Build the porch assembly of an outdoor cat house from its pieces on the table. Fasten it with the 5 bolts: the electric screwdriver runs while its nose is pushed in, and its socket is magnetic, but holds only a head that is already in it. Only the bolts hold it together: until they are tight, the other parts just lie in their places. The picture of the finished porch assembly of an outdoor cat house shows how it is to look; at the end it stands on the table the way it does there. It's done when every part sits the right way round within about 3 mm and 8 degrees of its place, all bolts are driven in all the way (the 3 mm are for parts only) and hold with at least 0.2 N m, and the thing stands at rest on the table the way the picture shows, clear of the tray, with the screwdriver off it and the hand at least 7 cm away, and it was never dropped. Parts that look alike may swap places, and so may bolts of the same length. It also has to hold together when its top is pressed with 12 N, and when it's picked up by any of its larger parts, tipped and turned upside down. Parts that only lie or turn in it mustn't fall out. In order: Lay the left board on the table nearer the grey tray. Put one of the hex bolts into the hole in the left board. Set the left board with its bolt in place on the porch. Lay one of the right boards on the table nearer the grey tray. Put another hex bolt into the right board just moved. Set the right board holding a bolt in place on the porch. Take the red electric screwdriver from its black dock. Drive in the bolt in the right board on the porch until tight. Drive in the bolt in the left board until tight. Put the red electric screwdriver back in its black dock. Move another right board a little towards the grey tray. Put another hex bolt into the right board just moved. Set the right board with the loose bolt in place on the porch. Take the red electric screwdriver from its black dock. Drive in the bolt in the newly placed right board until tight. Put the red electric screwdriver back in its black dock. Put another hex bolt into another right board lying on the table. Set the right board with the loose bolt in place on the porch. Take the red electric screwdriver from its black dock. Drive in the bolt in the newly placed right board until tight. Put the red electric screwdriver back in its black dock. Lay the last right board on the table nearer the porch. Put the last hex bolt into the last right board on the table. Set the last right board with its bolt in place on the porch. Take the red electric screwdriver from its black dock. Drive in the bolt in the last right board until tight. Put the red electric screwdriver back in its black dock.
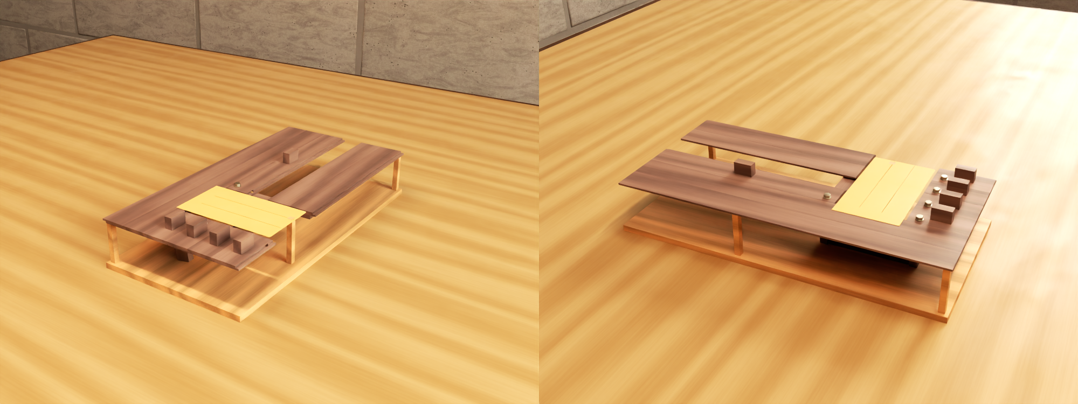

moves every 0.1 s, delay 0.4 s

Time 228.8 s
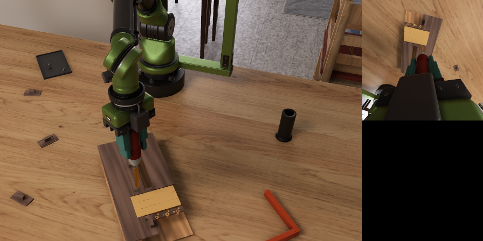C542 R473662405500600499427499432031e468598482

hold
hold
hold
hold
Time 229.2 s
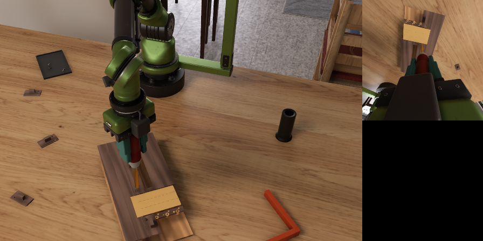C542 R473664405500600501427500432031e467598482

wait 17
R500500501
R499502502
R498504502
R498506503
R498506503
R499506501
R500505500
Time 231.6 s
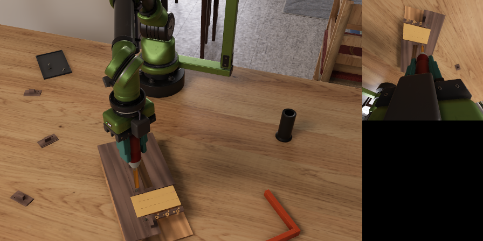C542 R473665405500600500427500432031e467598482

R500505500
R500504500
R500503501
R500503500
